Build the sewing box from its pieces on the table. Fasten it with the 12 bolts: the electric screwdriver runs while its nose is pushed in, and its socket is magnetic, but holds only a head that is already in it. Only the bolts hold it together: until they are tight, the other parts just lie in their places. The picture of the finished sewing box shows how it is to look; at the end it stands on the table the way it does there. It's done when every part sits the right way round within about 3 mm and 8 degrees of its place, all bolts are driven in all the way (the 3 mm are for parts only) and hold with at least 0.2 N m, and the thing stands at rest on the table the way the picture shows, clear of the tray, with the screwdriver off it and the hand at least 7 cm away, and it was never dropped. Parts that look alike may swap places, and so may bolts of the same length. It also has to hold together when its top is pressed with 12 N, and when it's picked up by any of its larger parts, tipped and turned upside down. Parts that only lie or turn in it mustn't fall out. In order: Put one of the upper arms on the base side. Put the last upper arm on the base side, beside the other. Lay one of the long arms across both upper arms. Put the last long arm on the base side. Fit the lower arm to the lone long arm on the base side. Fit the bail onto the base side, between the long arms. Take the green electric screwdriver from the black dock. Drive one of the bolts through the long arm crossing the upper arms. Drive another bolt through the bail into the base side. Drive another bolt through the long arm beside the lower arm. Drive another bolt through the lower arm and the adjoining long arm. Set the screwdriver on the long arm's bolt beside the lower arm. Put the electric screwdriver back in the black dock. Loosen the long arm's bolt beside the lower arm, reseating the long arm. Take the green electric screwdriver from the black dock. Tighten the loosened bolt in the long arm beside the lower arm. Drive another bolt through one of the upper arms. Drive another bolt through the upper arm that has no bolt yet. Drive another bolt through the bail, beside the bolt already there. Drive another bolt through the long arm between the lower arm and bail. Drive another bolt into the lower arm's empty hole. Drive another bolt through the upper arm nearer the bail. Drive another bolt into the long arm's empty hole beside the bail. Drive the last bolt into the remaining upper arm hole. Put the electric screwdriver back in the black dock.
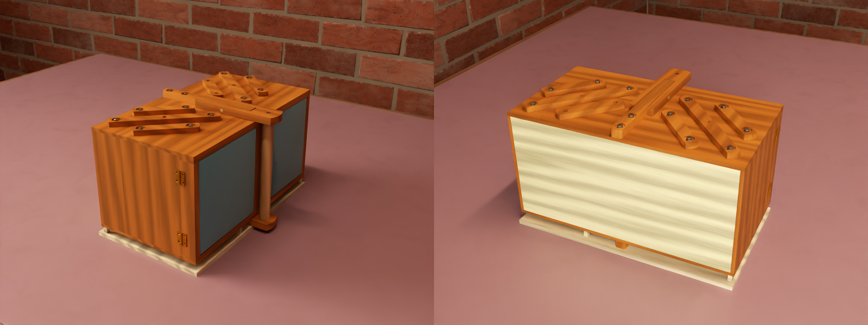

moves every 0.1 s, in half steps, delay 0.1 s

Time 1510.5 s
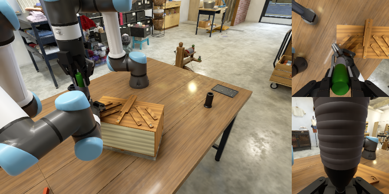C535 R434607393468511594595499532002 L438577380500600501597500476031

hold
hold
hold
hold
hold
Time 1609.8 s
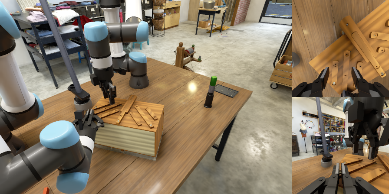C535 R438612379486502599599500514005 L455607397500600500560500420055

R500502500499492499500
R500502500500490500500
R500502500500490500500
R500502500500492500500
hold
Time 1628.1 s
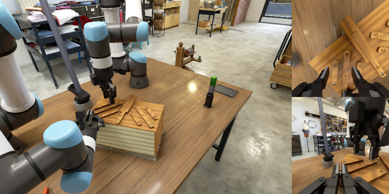C535 R438612379484502599599500516005 L455607397500600500560500420055

hold
hold
hold
hold
hold
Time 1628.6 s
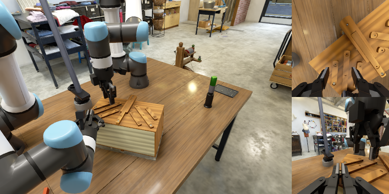C535 R438612379484502599599500516005 L455607397500600500560500420055

hold
hold
hold
hold
hold
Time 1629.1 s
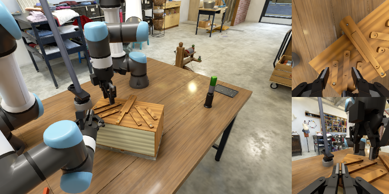C535 R438612379484502599599500516005 L455607397500600500560500420055

hold
hold
hold
hold
hold
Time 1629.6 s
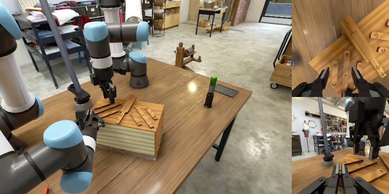C535 R438612379484502599599500516005 L455607397500600500560500420055

hold
hold
hold
hold
hold
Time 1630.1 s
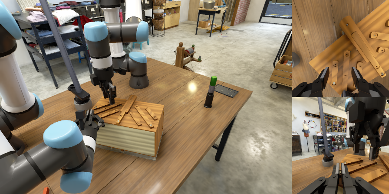C535 R438612379484502599599500516005 L455607397500600500560500420055

hold
hold
hold
hold
hold
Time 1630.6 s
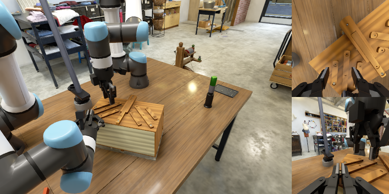C535 R438612379484502599599500516005 L455607397500600500560500420055

hold
hold
hold
hold
hold
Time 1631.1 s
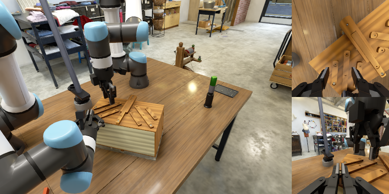C535 R438612379484502599599500516005 L455607397500600500560500420055

hold
hold
hold
hold
hold
hold
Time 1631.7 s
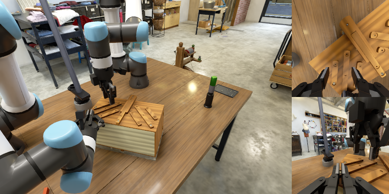C535 R438612379484502599599500516005 L455607397500600500560500420055

hold
hold
hold
hold
hold
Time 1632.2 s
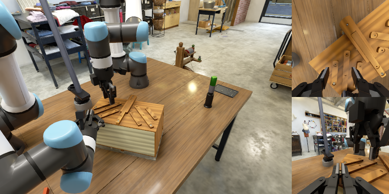C535 R438612379484502599599500516005 L455607397500600500560500420055

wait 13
R500500500500498500500
R500500500500494500500
R501500501500492500500
R501502501500492500500
R501502501500492500500
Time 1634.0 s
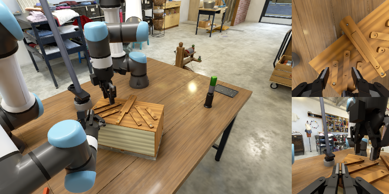C535 R438612379479502598598500521005 L455607397500600500560500420055

R501500501500492500500
hold
hold
hold
hold
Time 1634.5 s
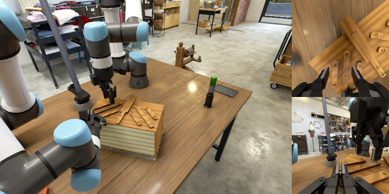C535 R438612379476502597597500524004 L455607397500600500560500420055

hold
hold
hold
hold
hold
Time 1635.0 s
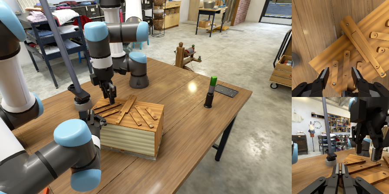C535 R438612379476502597597500524004 L455607397500600500560500420055

hold
hold
hold
hold
hold
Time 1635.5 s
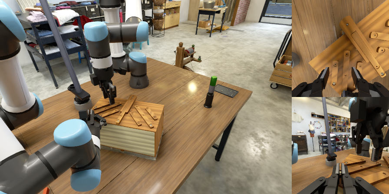C535 R438612379476502597597500524004 L455607397500600500560500420055

hold
hold
hold
hold
hold
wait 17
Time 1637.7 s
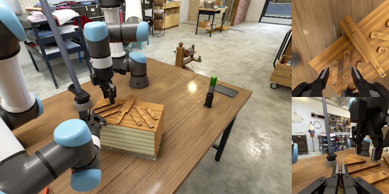C535 R438612379476502597597500524004 L455607397500600500560500420055

hold
hold
hold
hold
hold
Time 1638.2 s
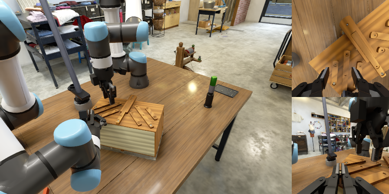C535 R438612379476502597597500524004 L455607397500600500560500420055

hold
hold
hold
hold
hold
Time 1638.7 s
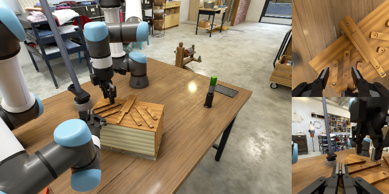C535 R438612379476502597597500524004 L455607397500600500560500420055

hold
hold
hold
hold
hold
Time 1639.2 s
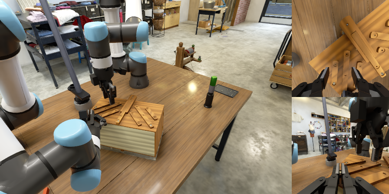C535 R438612379476502597597500524004 L455607397500600500560500420055

hold
hold
R500500500499496499500
R500502500499492499500
R500502500500490500500
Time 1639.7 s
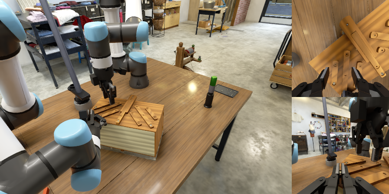C535 R438612379474502596597500526004 L455607397500600500560500420055

R500502500500490500500
R500502500500490500500
R500502500500490500500
hold
hold
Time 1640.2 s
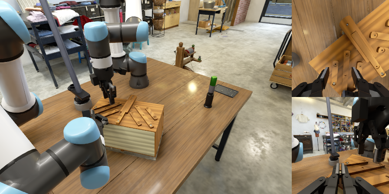C535 R438612379467502594594500533004 L455607397500600500560500420055

hold
hold
hold
hold
hold
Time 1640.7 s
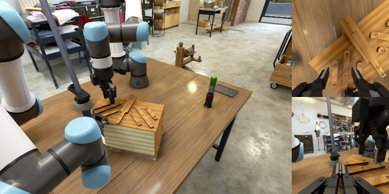C535 R438612379467503594594500533004 L455607397500600500560500420055

hold
hold
hold
hold
hold
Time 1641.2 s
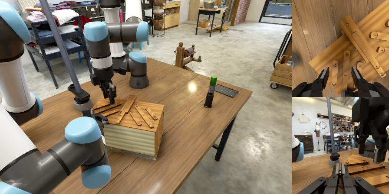C535 R438612379467503594594500533004 L455607397500600500560500420055

hold
hold
hold
hold
hold
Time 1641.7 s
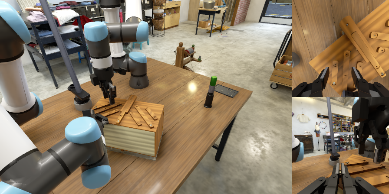C535 R438612379467503594594500533004 L455607397500600500560500420055

hold
hold
hold
hold
hold
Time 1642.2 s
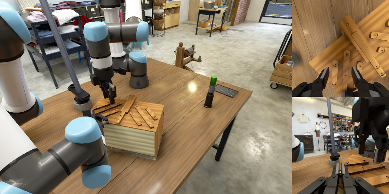C535 R438612379467503594594500533004 L455607397500600500560500420055

hold
hold
hold
hold
hold
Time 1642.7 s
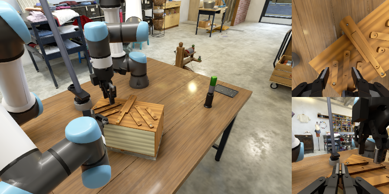C535 R438612379466503594594500534004 L455607397500600500560500420055

hold
hold
hold
hold
hold
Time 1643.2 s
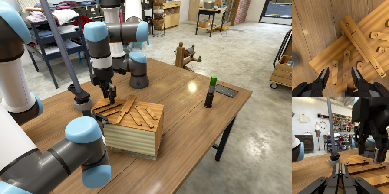C535 R438612379466503594594500534004 L455607397500600500560500420055

hold
hold
hold
hold
hold
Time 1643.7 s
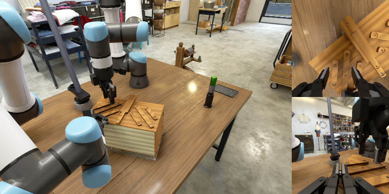C535 R438612379466503594594500534005 L455607397500600500560500420055

hold
hold
hold
hold
hold
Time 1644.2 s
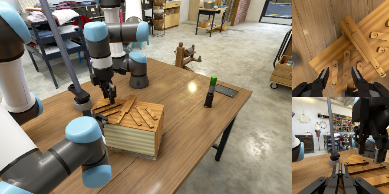C535 R438612379466502594594500534000 L455607397500600500560500420055

hold
hold
hold
hold
hold
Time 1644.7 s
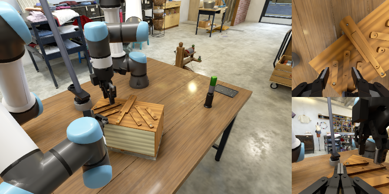C535 R438612379466502594594500535000 L455607397500600500560500420055

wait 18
L504502502
L510502502500502500485
L517502501
L523504501500502500481
L524504500500504500500
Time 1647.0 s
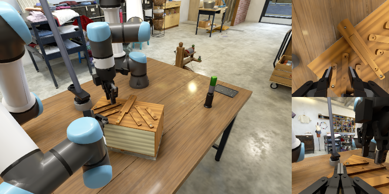C535 R438612379466502594594500535000 L458608397500600500559500419030

L521504499500504500494
L520504501500504500500
L514502501
L507500502
hold
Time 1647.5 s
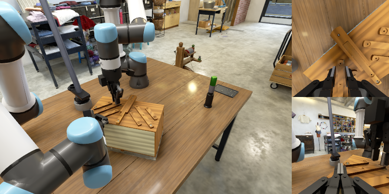C535 R438612379466502594594500535000 L463609397500600500556500417022

hold
hold
hold
hold
hold
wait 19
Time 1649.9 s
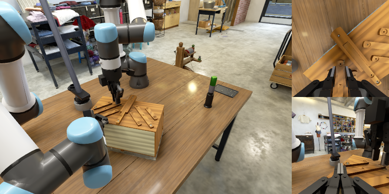C535 R438612379465502594594500535000 L463609397500600500556500417022

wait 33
L500502500
L500504500
L500508500
L500510500500502500500
L500512500
L500510500
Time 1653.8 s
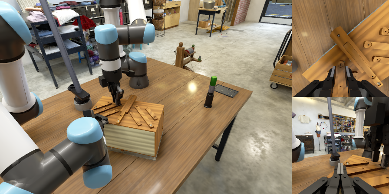C535 R438612379465502594594500535000 L463611397500600500556500417022

L500508500
L500506500
L500506500
L500504500
hold
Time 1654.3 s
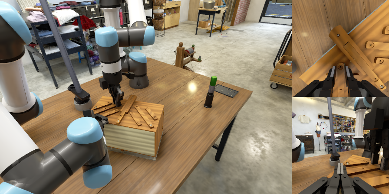C535 R438612379465502594594500535000 L463613397500600500555500417022

hold
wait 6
L500500500500500500478
hold
hold
hold
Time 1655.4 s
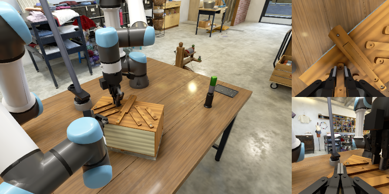C535 R438612379465502594594500535000 L463613397500600500556500417015

hold
hold
hold
hold
hold
hold
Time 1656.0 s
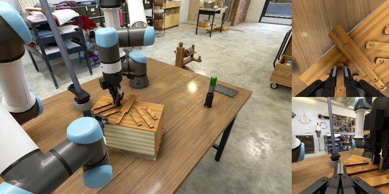C535 R438612379465502594594500535000 L463613397500600500556500417015

hold
hold
hold
hold
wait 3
R500502500499502499500
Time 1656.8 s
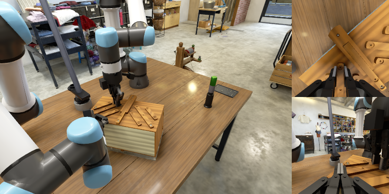C535 R438612379465502594594500535000 L463613397500600500556500417015

R499504501499514499500
R499504501499524499500
R500504500499526499500 L500500500
R501504499497520500500
R501504499499504501500 L498500504500496500500
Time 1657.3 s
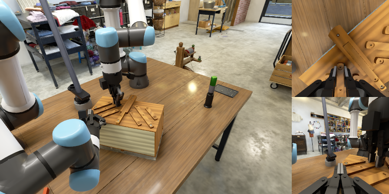C535 R438612379481502598598500519000 L463613397500600500556500417015

R501504499500490500500 L497502506500494500500
R501504499499486499500 L497500506500494500500
R500504500499490499500
R500504500499500499500 L500500500501500501500
R500504500499510499500 L503500497501504501500
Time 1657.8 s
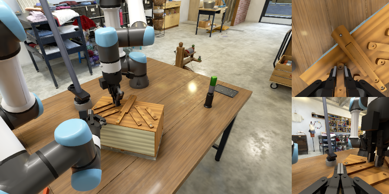C535 R438612379475502597597500525000 L462613398500600500558500419015

R500504500497514500500 L504500496500506500500
R500504500499512501500
R500504500500498500500 L500500500500500500500
R501504499499486499500 L498500504500494500500
R503504500499484499500 L497500506501492499500
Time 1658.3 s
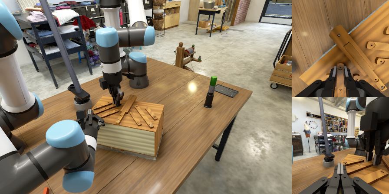C535 R438612379481502598598500519000 L463613397499600500556500417015

R503504500499490499500
R500504500499502499500 L500500500500500500500
R500504500499510499500 L501500499500504500500
R500504500500514500500 L503500494500506500500
R500504500499512501500 L503500494500506500500
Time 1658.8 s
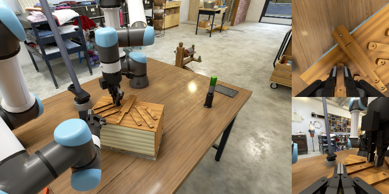C535 R438612379476502597597499524000 L462613398500600500558500418015

R500504500497498500500 L500500500500500500500
R500504500499486499500 L498500504500494500500
R500504500499484499500 L497500506500492500500
R501504499499490499500
R501504499500500500500 L500500500500500500500
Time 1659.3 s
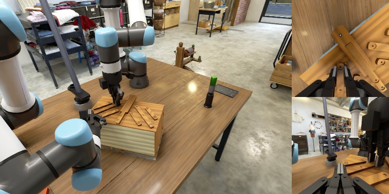C535 R438612379474502596596500526000 L462613398500600500558500419015

R501504499500510500500 L502500496500504500500
R500504500499516499500 L503500494500506500500
R500504500497512500500 L503500494500506500500
R500504500497498500500 L499500501500500500500
R500502500499486499500 L497500506500494500500
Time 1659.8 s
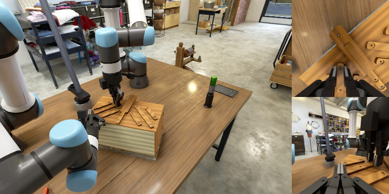C535 R438612379479502598598500521000 L463613397500600500556500417015

R501504499499484499500 L495500507500494500500
R503504500500490500500 L498500504500496500500
R500504500500500500500 L500500500501500501500
R500504500499510499500 L503500497501504501500
R499504499499514499500 L503500494500506500500
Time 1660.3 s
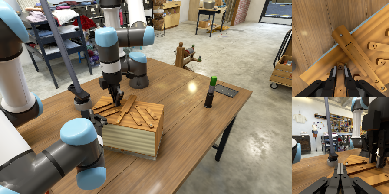C535 R438612379472502596596500528000 L462613398500600500558500419015

R500504500499512499500 L504500496500506500500
R500504500499500499500 L500500500500500500500
R501504499497488500500 L498500504500494500500
R501504499499484501500 L497500508500492500500
R501504499500488500500
